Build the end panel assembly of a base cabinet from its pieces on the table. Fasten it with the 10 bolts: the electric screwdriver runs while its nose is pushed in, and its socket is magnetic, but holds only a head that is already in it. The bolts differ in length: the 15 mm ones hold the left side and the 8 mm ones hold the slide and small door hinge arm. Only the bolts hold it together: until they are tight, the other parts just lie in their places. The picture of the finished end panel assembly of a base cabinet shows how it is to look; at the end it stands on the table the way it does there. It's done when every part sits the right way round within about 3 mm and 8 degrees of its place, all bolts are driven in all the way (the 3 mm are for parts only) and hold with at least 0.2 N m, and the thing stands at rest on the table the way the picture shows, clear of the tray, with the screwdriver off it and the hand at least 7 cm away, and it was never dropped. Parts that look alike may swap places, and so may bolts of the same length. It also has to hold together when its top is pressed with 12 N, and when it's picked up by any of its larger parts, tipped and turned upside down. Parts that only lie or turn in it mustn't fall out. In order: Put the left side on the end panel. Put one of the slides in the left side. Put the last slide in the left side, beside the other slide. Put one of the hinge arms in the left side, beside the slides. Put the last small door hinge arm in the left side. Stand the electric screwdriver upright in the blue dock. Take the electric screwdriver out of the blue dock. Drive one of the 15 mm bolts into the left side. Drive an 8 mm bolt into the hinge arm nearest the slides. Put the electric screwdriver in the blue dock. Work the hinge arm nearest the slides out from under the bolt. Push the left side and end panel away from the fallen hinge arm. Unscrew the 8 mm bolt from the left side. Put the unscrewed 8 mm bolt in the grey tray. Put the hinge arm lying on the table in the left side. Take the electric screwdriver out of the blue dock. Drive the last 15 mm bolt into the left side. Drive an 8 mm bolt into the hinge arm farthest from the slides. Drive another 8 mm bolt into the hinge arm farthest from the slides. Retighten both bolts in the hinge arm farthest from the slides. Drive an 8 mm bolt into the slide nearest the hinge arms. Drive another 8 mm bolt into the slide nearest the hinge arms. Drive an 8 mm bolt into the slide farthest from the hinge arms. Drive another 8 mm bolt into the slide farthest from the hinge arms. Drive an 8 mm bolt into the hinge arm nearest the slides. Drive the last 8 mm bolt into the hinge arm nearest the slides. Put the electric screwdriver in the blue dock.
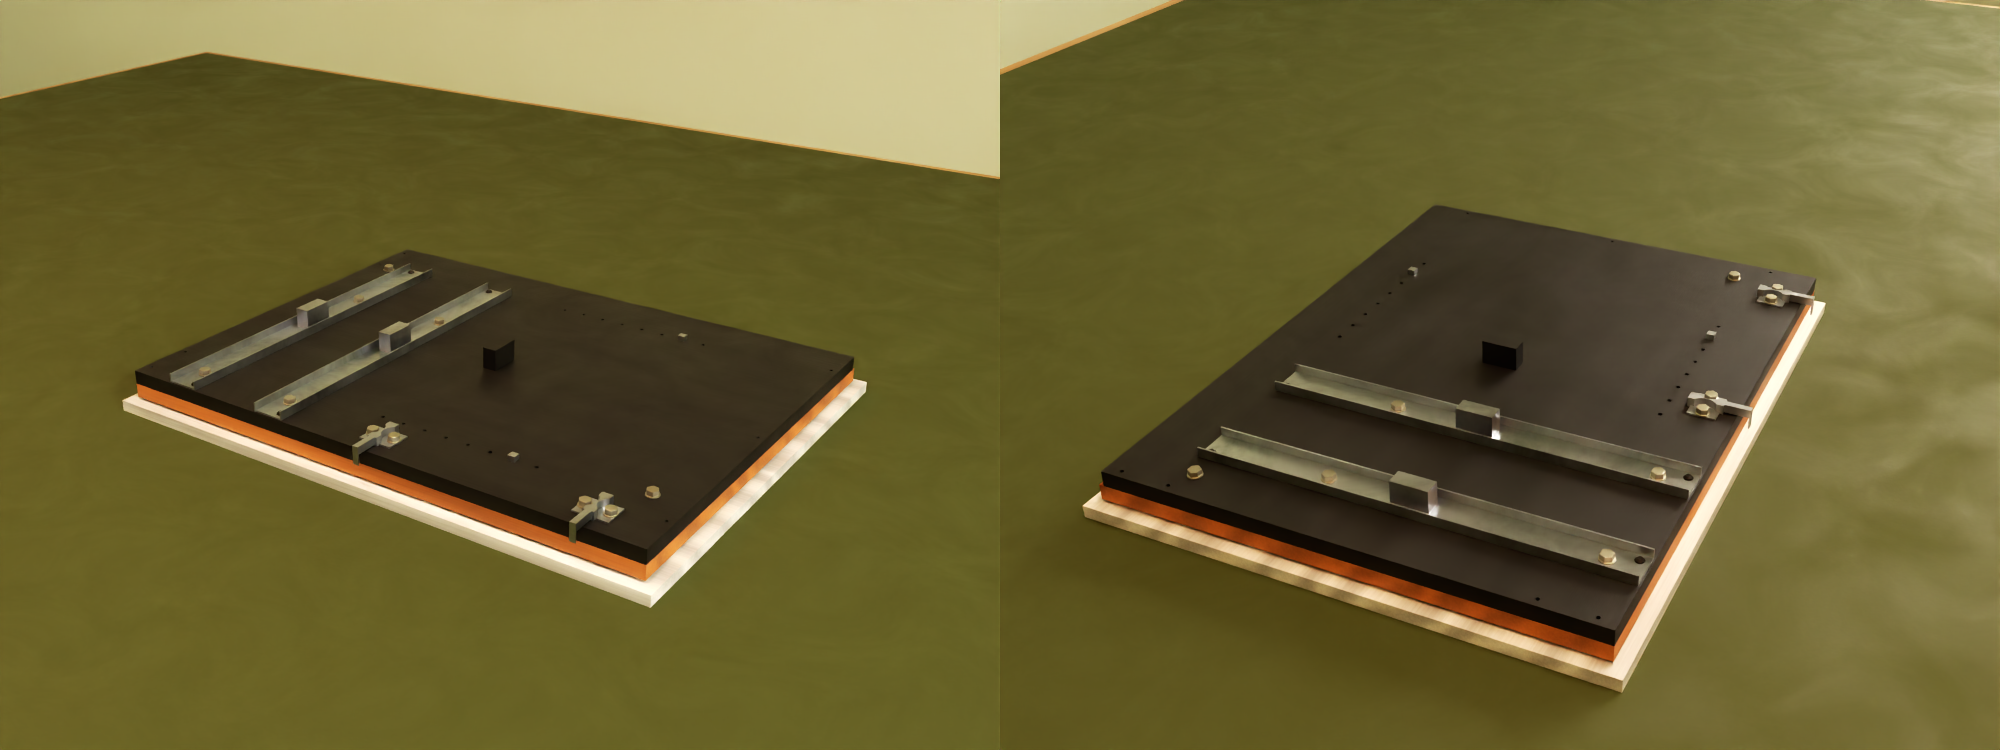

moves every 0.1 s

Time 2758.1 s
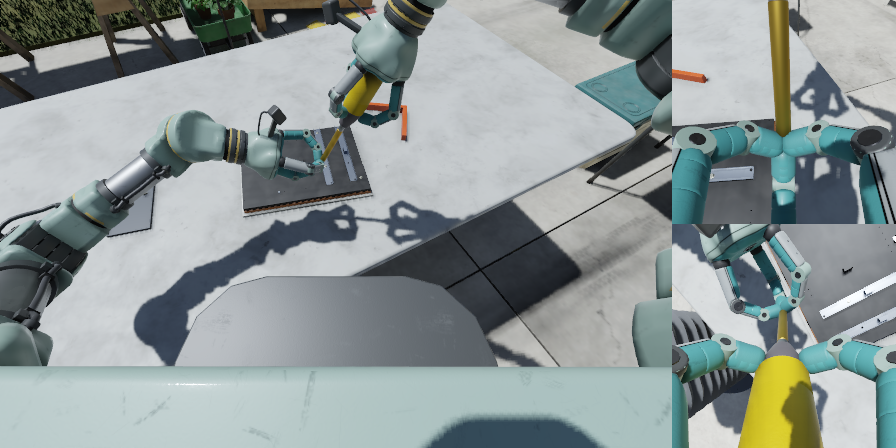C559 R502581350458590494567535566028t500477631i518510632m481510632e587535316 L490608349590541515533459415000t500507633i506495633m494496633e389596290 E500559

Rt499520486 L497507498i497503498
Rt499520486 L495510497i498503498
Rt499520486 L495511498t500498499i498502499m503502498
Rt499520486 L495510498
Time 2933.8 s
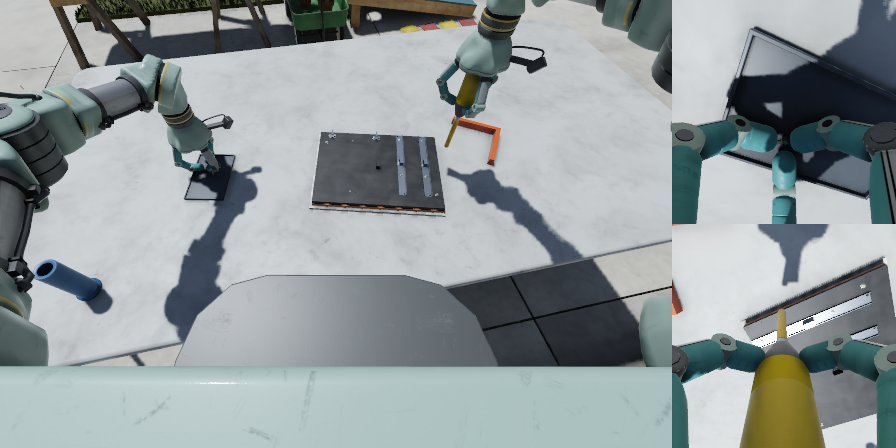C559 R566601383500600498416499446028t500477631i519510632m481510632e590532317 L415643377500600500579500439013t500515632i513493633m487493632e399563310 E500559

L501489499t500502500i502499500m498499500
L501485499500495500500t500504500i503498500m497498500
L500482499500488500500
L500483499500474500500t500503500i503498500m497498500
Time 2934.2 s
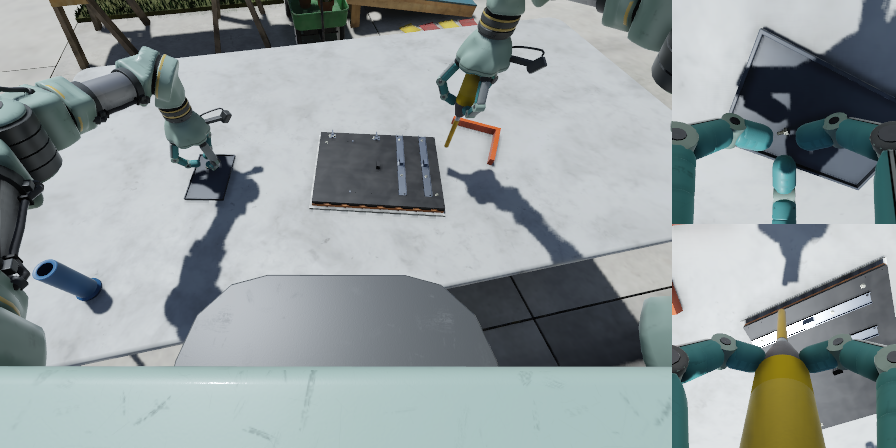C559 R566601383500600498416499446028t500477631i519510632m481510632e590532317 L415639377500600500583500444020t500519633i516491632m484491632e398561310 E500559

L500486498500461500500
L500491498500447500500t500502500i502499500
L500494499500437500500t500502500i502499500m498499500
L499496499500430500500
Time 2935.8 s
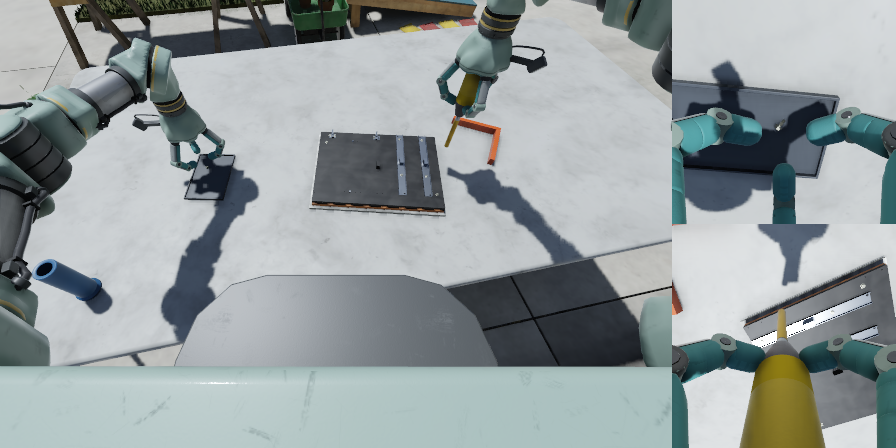C559 R566601383500600498416499446028t500477631i519510632m481510632e590532316 L414636377500600499435500576037t500527632i523487633m477487633e398567309 E500559

L499498499500426500500t500502500i501499500
L499498500500426500500i501499500m499499500
L499499499500425500500t500502500i502499500m498499500
L499499499500425500500
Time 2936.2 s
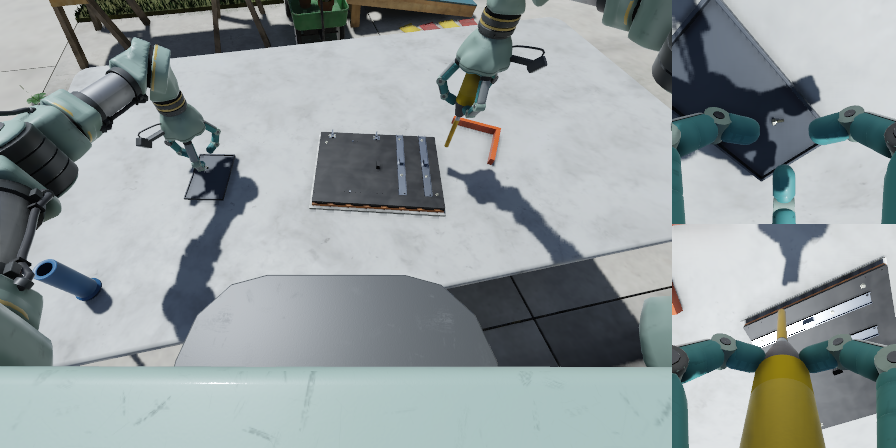C559 R566601383500600498416499446028t500477631i519510632m481510632e590532317 L414636378500600499400500509041t500529632i525486633m475486633e398569309 E500559

L499499499500425500500t500502500i502499500m498499500
L499498499500425500500
L500499499500425500500
L500499499500430500500
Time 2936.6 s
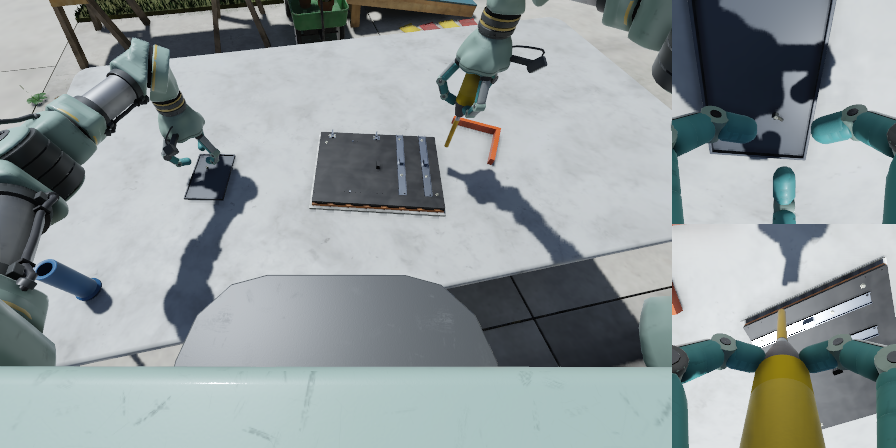C559 R566601383500600498416499446028t500477631i519510632m481510632e590532317 L413636378501600499423500436044t500530632i526485633m474485633e399571309 E500559

L500499500500436500500
L500499499500449500500
L500499499500462500500
L500498498500476500500
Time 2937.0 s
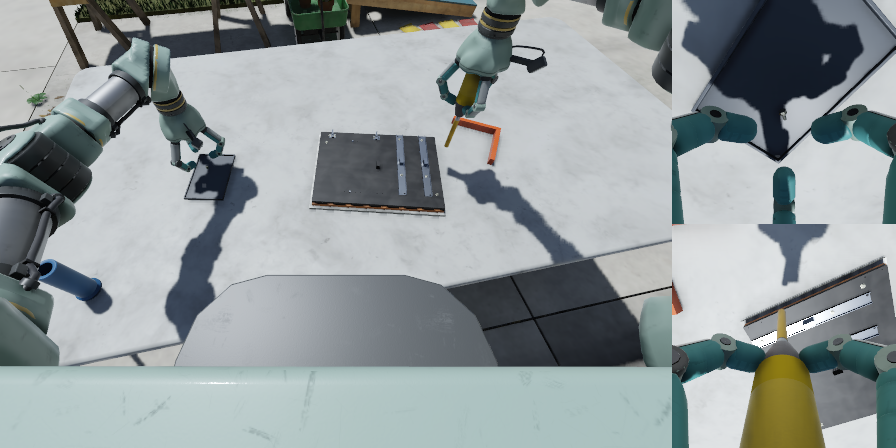C559 R566601383500600498416499446028t500477631i519510632m481510632e590532317 L413637379501600499466500406044t500530632i526485633m474485633e400573309 E500559

hold
L500498498
hold
hold
hold
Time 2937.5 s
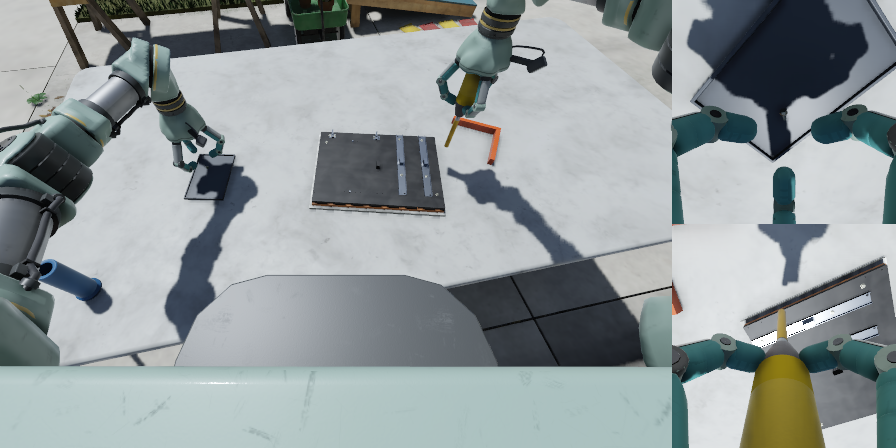C559 R566601383500600498416499446028t500477631i519510632m481510632e590532317 L413637379501600499473500404044t500530632i526485633m474485633e400573309 E500559

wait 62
Rm523480476 Lt500502501i499500500m501500500
Lt500497501i495503500m505502500
Rt500520487 L500500498500499500500t500496500m505503500
L500501498500497500500t500490500i494504500m509505500
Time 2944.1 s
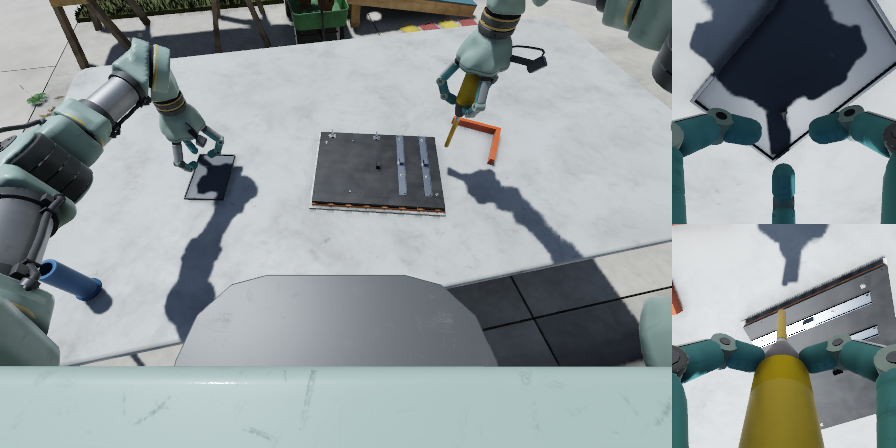C559 R566601383500600498416499446028t500476631i518510632m481510632e590532317 L413637379501600499473500404038t500528633i523487633m477486633e400573309 E500559

Rm524481476 L501504497500495500500t500494500i495503500m505503500
L501505497500494500500t500489500i490506500m510506500
L501506497501493500500t500491500i495503500m505503500
L501506498501493500500t500491500i495503500m505503500
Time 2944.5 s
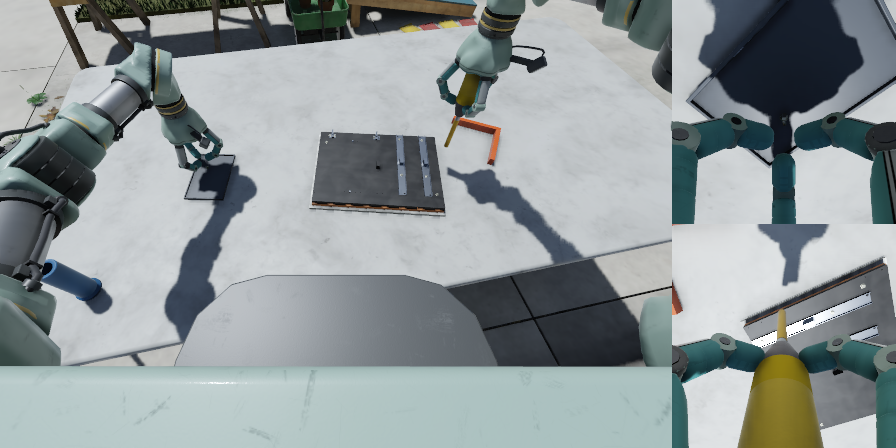C559 R566601383500600498416499446028t500476632i518510632m481510632e590532317 L413639378501600499479500402016t500516633i515492633m486492633e401575308 E500559

L501506498500493500500t500498500i496502500m504502500
L501506498500495500500t500502499i498501499m501501499
L501506498500496500500t500497497i492505495m508505495
L501505498t500491494i487507490m513508490
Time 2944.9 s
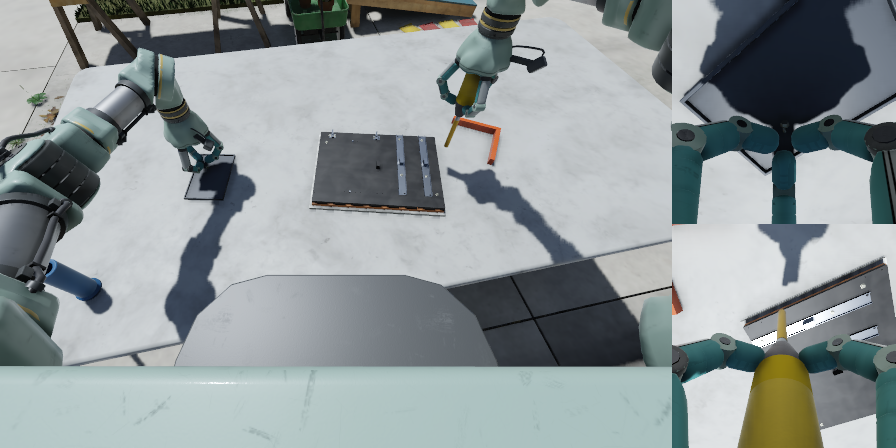C559 R566601383500600498416499446028t500476632i518510632m481510632e590532317 L414641378501600499485500401007t500514631i510495631m491495631e401576308 E500559

L500504498t500487492i484509487m516509487
Lt500490494i488507491m512506491
Lt500504504i505497505m495496505
Lt500504504m495496504
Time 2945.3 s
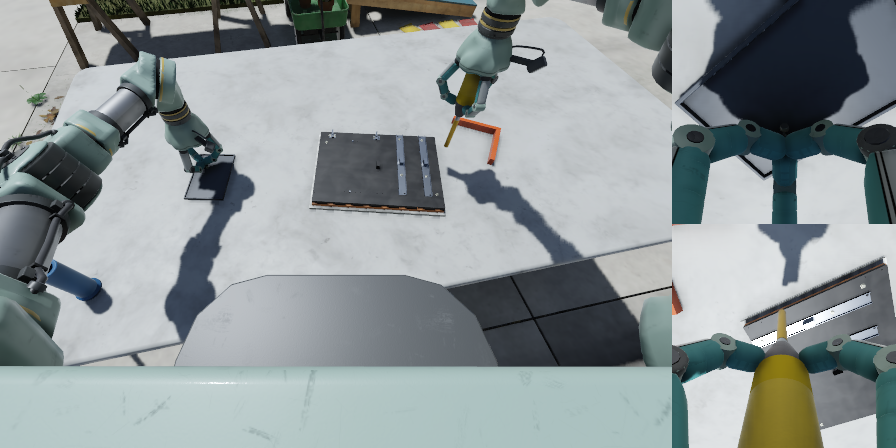C559 R566601383500600498416499446028t500476632i518510632m481510632e590532317 L413642378501600500485500401001t500510630i507497630m493497630e402577308 E500559

L501499499
hold
Li501499500
L500498498
Rt500521486
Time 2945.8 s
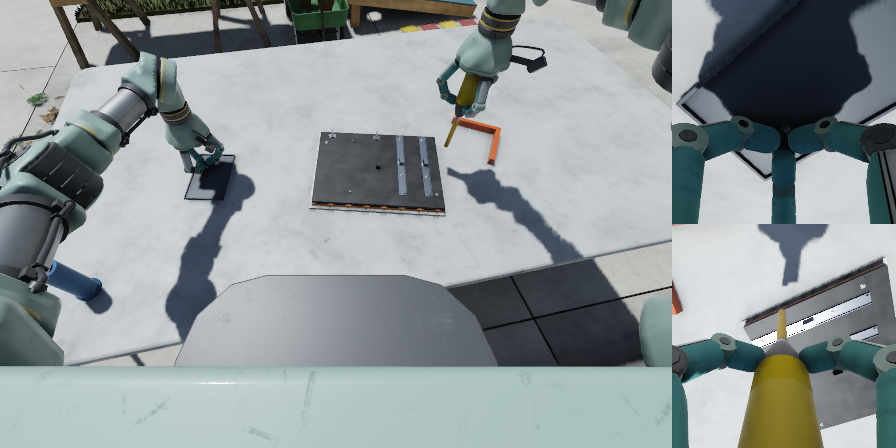C559 R566601383500600498416499446028t500476632i518510632m481510632e590532317 L414642378501600500485500401008t500512633i511494633m489494632e402577308 E500559

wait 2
Rt500520486 L500499498
L500500498
L499501499
Ri479488483m524482476 L500502499
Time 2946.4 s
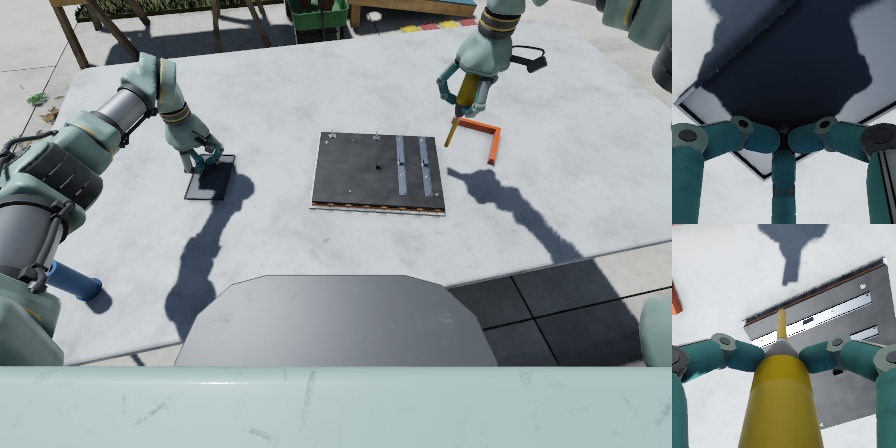C559 R566601383500600498416499446028t500476632i518510632m481510632e590532317 L413643378501600500485500401009t500512633i511494632m489494632e402577308 E500559

L500502499
hold
L500501499
L500501499
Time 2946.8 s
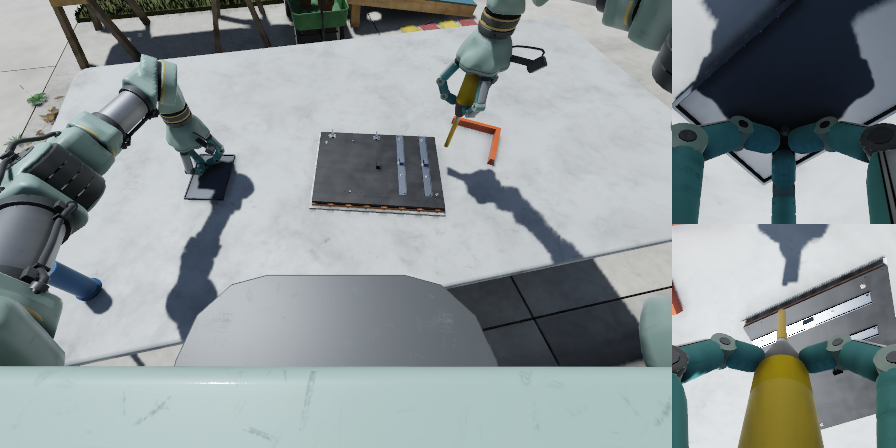C559 R566601383500600498416499446028t500476632i518510632m481510632e590532317 L413644378501600499485500401009t500512633i511494632m489494632e402578308 E500559

L500501498
Rm525482476
hold
hold
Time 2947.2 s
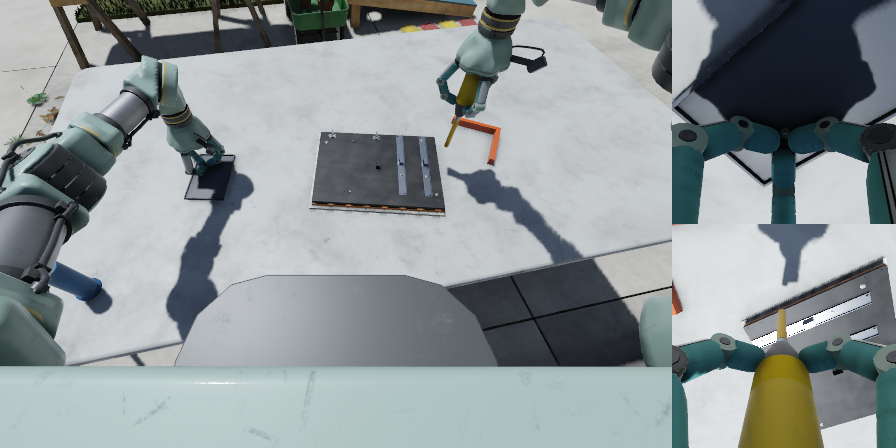C559 R566601383500600498416499446028t500476632i518510632m481510632e590532317 L413644378501600500485500401008t500512632i511494632m489493632e403578308 E500559

Rt499521486
Lm500500501
hold
Lm499501501
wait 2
Lt500496500i497502500m503503500
Lt500495500i496502500m504503500
Li496502500
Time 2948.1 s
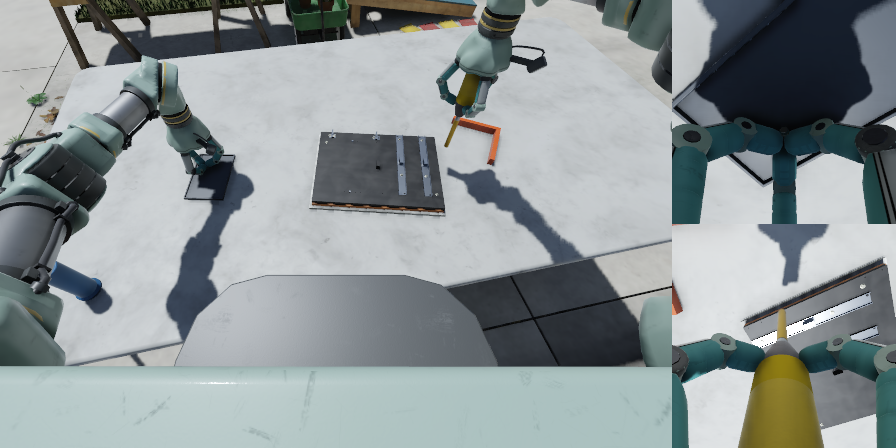C559 R566601383500600498416499446028t500476632i518510632m481510632e590532317 L413644378501600500485500401002t500509632i508495632m492496632e403578308 E500559

Lt500495500i496502500m504502500
Li496502500m504502500
Lt500499499i498501499m502501499
Lt500498497i496503496m505503496
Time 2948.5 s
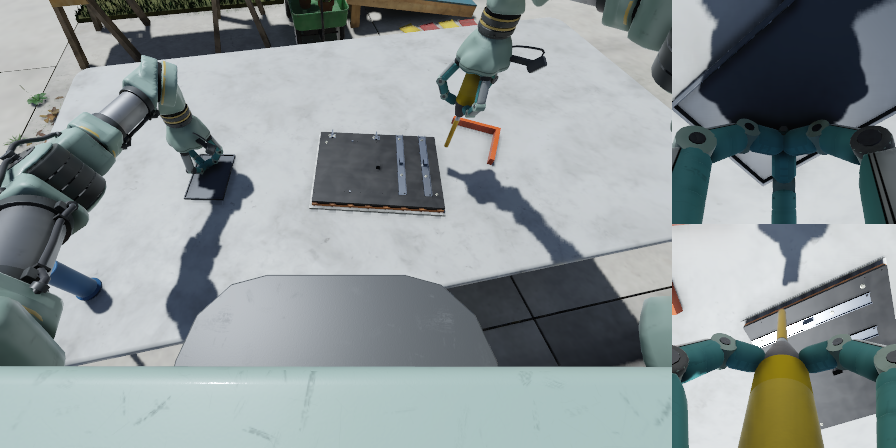C559 R566601383500600498416499446028t500476632i518510632m481510632e589532317 L413644379501600500485500401000t500508633i507496633m493496633e402578308 E500559

hold
Lt500495497i495503496m506503496
Lt500495498
hold
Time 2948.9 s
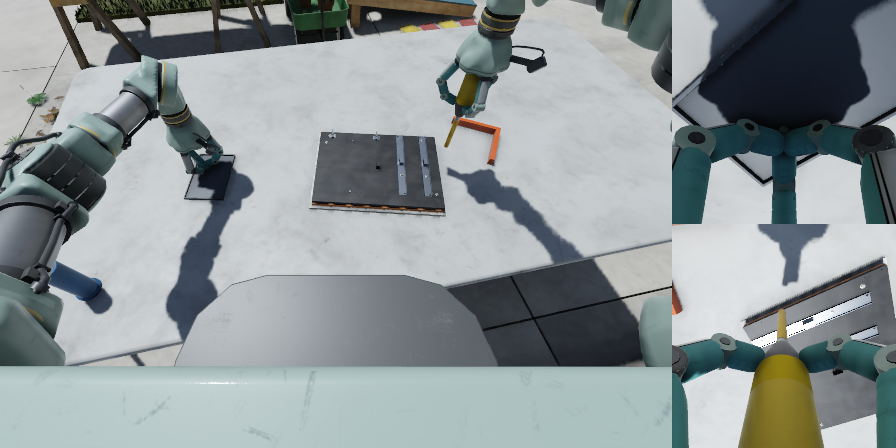C559 R566601383500600498416499446028t500476632i518510632m481510632e589532317 L413644378501600500485500401000t500508633i507496633m493496633e403578308 E500559

hold
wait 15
R497497497500501500500i479487483
R494496495500502501500 L500498499
R487493492499504502500 L501495499
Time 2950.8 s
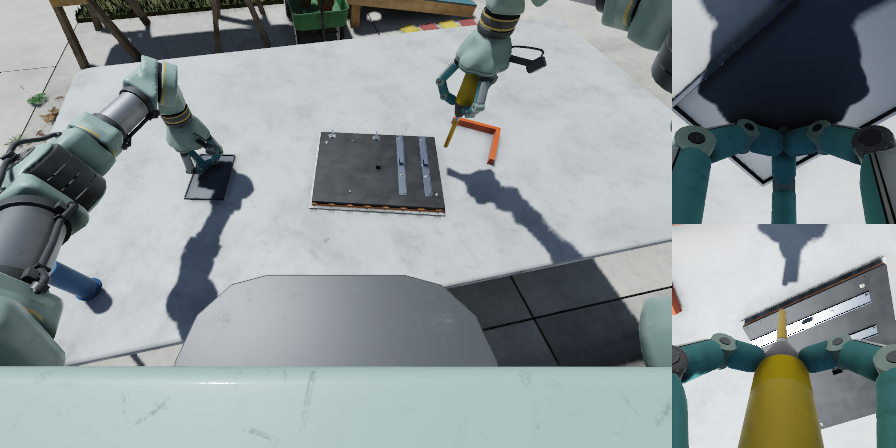C559 R566601383500600498415499447028t500476632i518510632m481510632e589532317 L413644378501600500485500401000t500507633i507496633m493496633e402578308 E500559

R478490488499507503500i479488483 L501491498
R467485484498511504500t499520486 L501482498
R457481479498514505500 L500473498
R450477476498517506500 L501466497500503500500
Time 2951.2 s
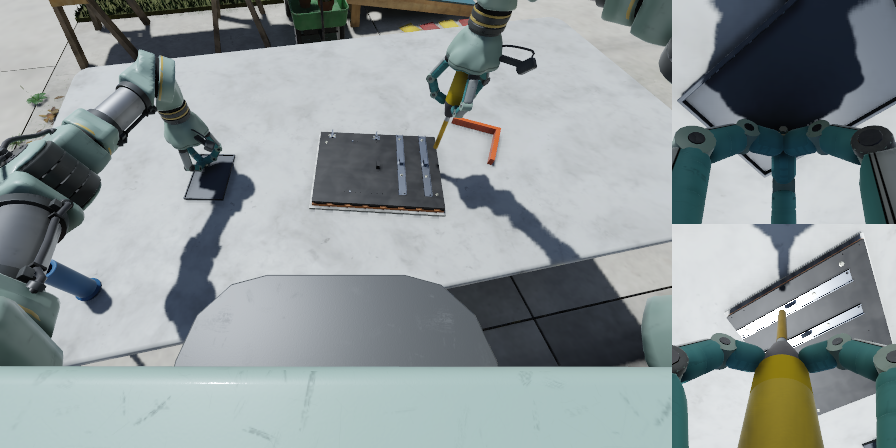C559 R558598379496600497411495455028t500476632i518509632m481510632e590530316 L413640378501600500486500401000t500507633i507496633m493496633e401576308 E500559

R445476474497518506500t499521486 L504461496501507499500
R443475473496519507500 L507462495501514497500
R441474473496519507500 L511466493502523495500
R441474472496519507500 L516473491503535494500
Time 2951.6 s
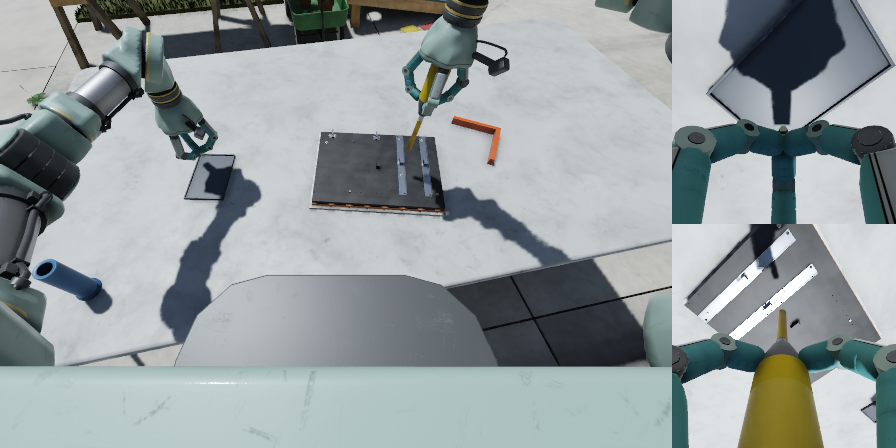C559 R543592372489599495405489471028t500476632i518510632m481510632e588527316 L415631378502600500477501403000t500507633i507496633m493496633e397571308 E500559

R442475472495519507500 L521481488505546492500
R442476472495519507500 L526487486507554491500
R443477473494520507500 L528492485508559491500
R444477474494519507500 L529494485510561491500
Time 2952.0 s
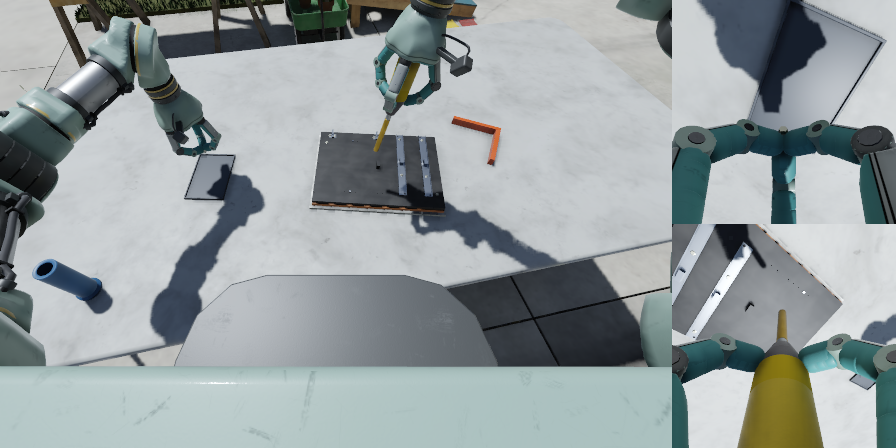C559 R523585363481598494402480494028t500476632i518510632m481510632e585525317 L422625374512599503431511429000t500507633i507496633m493496633e393569305 E500559

R445476474493519506500 L529494486512562491500
R450478475494517506500 L529494486515563491500
R456481477495515505500 L529495486517562491500
R466485481496512504500 L528495486519562491500
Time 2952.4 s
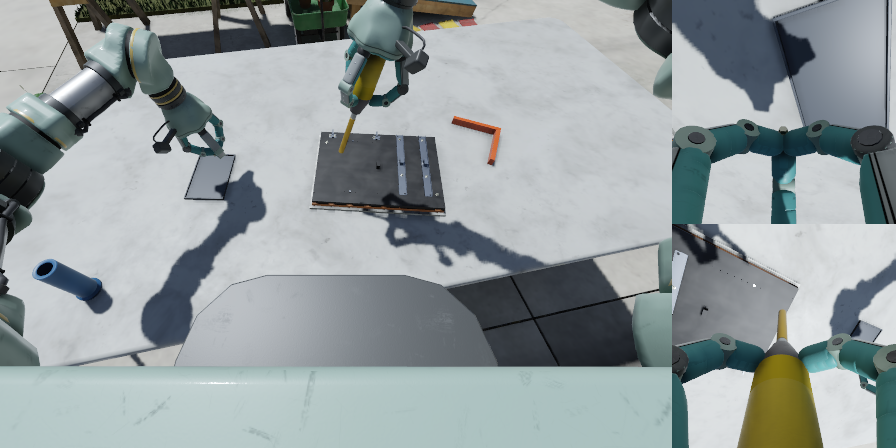C559 R508579357474596492404475512028t500476632i518510632m481510632e579524318 L430624371522597505405523479000t500507633i507496633m493496633e389570302 E500559

R475488486497508503500 L529495486520561492500
R485491491498505503500 L529495487522561492500
L529495487524560493500
L530495486526559493500
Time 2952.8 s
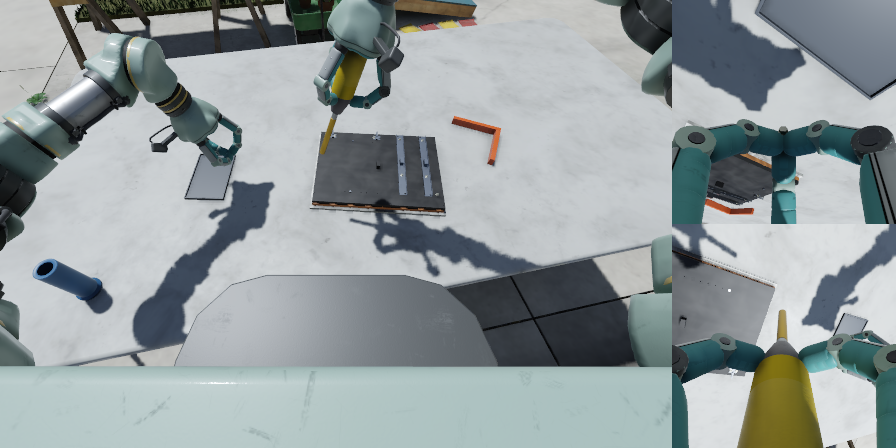C559 R500576353470595491406473521028t500476632i518509632m481510632e577524319 L440623367536593507419527552000t500507633i507496633m493496633e387571300 E500559

L530494486528558493500
L530494486530557493500
L529494487532556493500
L529495487534556494500
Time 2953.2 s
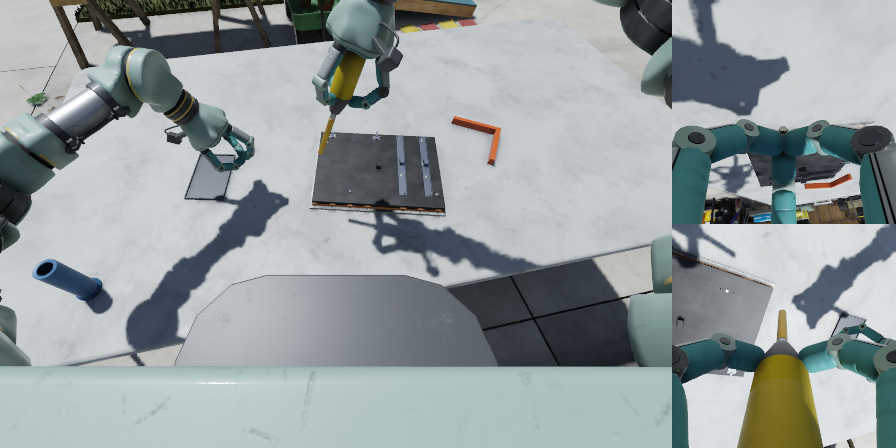C559 R500576353470595491406472521028t500476632i518509632m481510632e577524319 L449622363547588509466509594000t500507633i507496633m493496633e385573297 E500559

L530495487536555494500
L530495486538553495500
L531496486539552495500
L531496486541550495500
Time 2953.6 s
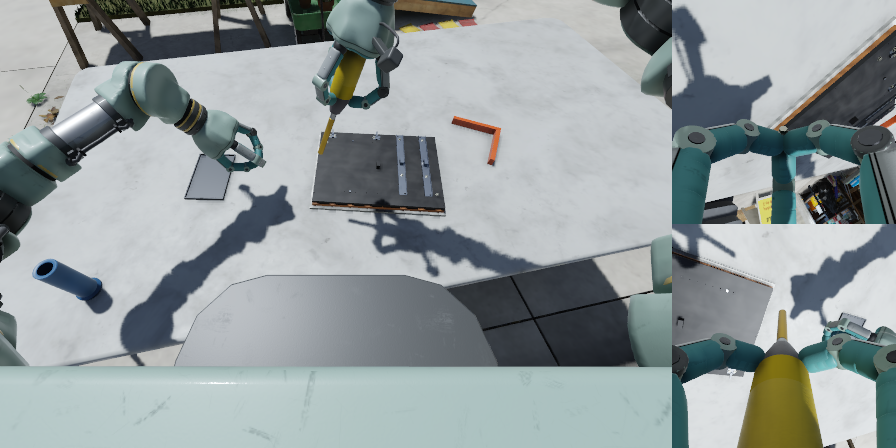C559 R500576353470595491406472521028t500476632i518509632m481510632e577524319 L458621360558581511521472594000t500507633i507496633m493496633e384576295 E500559

L530496485542549496500
L530497485544548496500
L530497485545547496500
L531497485547546496500
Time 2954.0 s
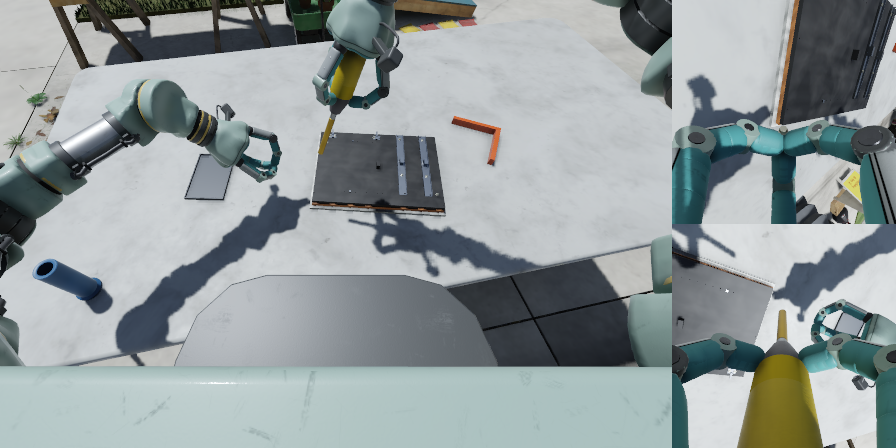C559 R500576353470595491406472521028t500476632i518509632m481510632e577524319 L466620357566574513555440559000t500507633i507496633m493496633e384579293 E500559

L531496486548544497500
L531495486550542497500
L530495486551540497500
L530495487551538497500
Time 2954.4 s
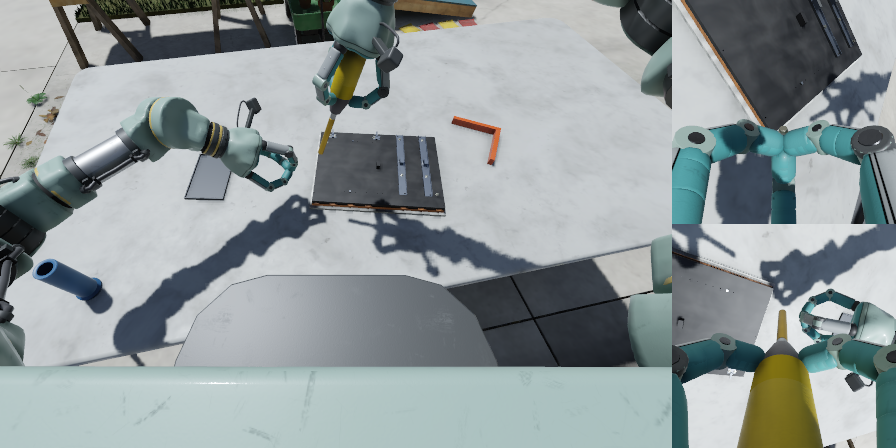C559 R500576353470595491406472521028t500476632i518509632m481510632e577524319 L476619353576563516565425486000t500507633i507496633m493496633e385584291 E500559

L528494487549536498500
L526491488545531498500
Ri479488484 L523487490538525498500
L519485493529519498500
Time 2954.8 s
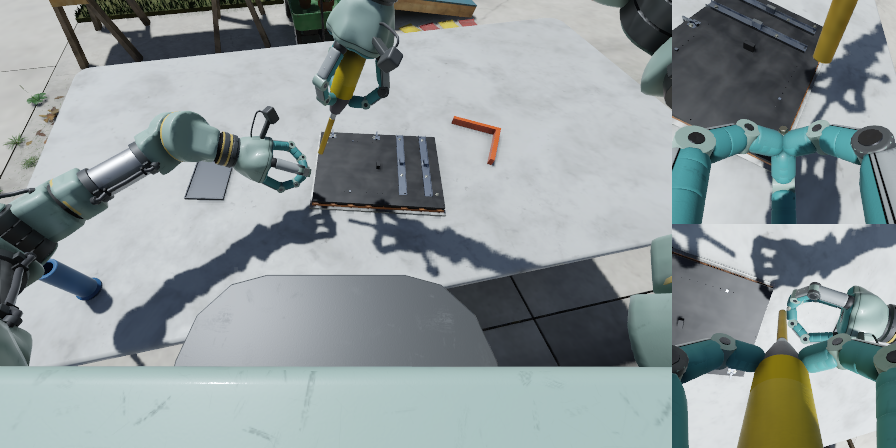C559 R500576353470595491406472521028t500476632i518509632m481510632e577524319 L485616350583553516549444433000t500507633i507496633m493496633e386588290 E500559

L515484496520512499500
Rt499521485 L510485498512507499500
L507487498
hold
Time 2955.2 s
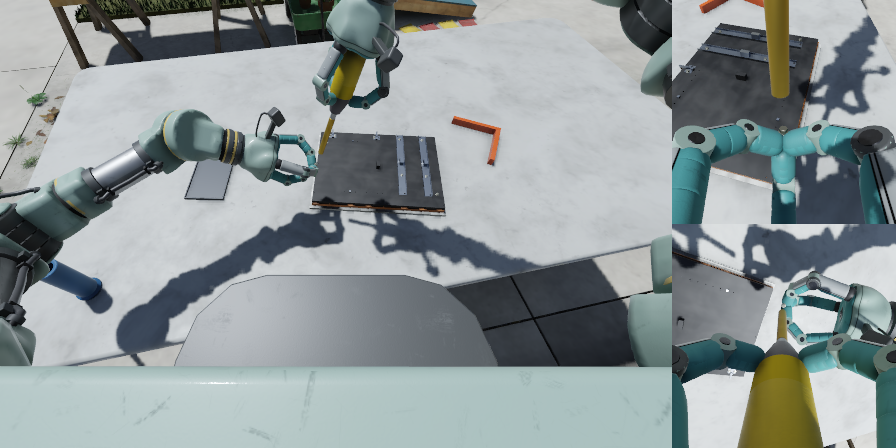C559 R500576353470595491406472521028t500476632i518510632m481510632e577524319 L488612349585550516540456420000t500507633i507496633m493496633e387588291 E500559

hold
L502497499
hold
L501498499
L501498499500500501500
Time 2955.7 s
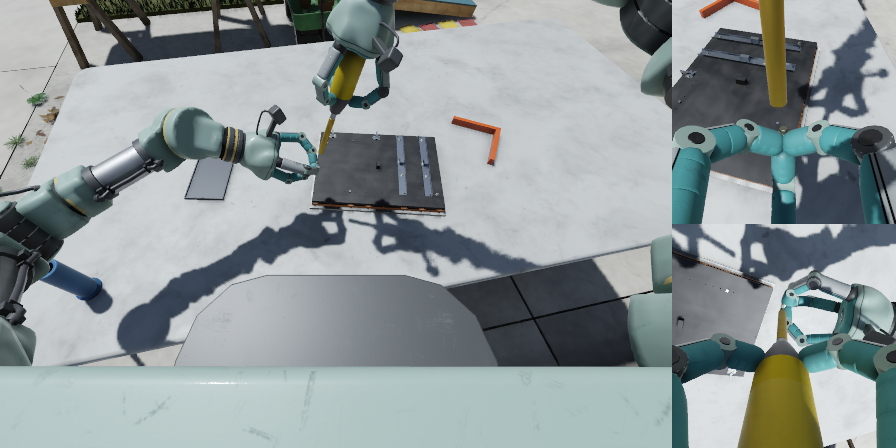C559 R500576353470595491406472521028t500476632i518510632m481510632e577524319 L489611349586549516540457419000t500507633i507496633m493496633e387588292 E500559

hold
hold
hold
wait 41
R501498499500501499500m525482477 L501498499
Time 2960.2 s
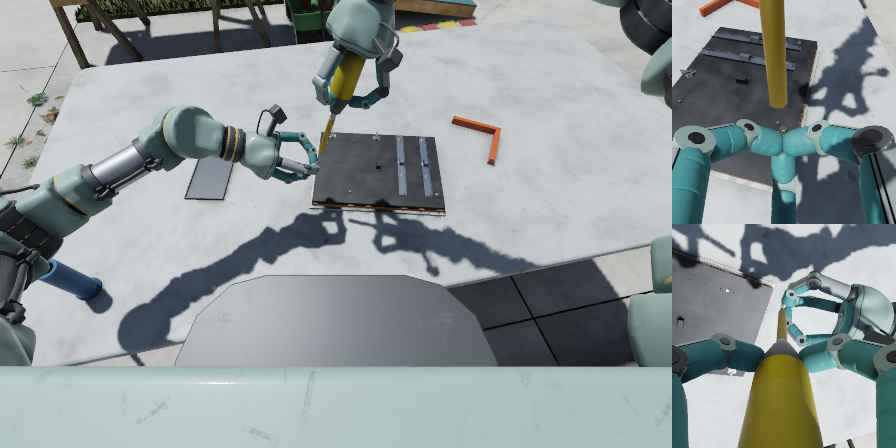C559 R500576353470595491406472521028t500476632i518510632m481510632e577524319 L489611349585550516540457419000t500507633i507496633m493496633e387587292 E500559

L501496499500500499500
L502493499
R501498498500501500500 L503490500499500498500
L504488500499499498500
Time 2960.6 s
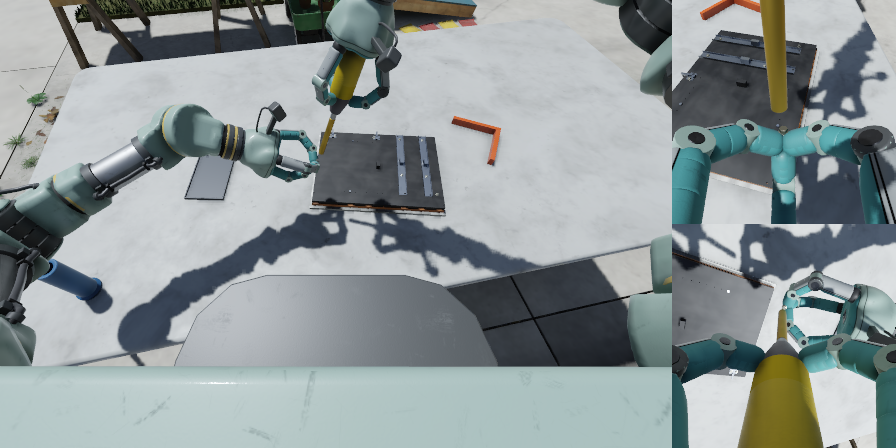C559 R500576353470595491406473523028t500476632i518510632m481510632e576524319 L489609349586549516540456420000t500507633i507496633m493496633e387587292 E500559

R501498498500501500500 L504488501499499498500
R501498498500502500500 L504489500
R501497498499503500500 L504490500
R501497498496512499500 L503492499500500499500
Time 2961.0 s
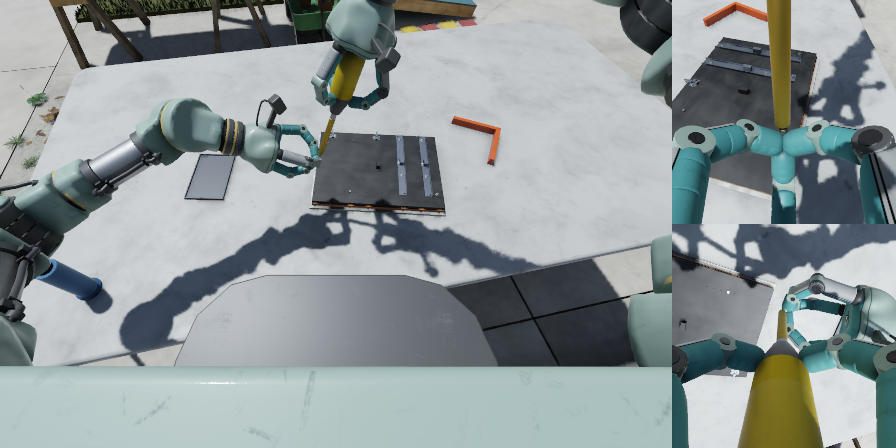C559 R500576353470595491407473525028t500476632i518510632m481510632e576524319 L490607350586548516540455420000t500507633i507496633m493496633e388586293 E500559

R502497498492524498500 L502494499
R502498499491530497500
R501498499491529497500 L501497499
R501498499492525498500
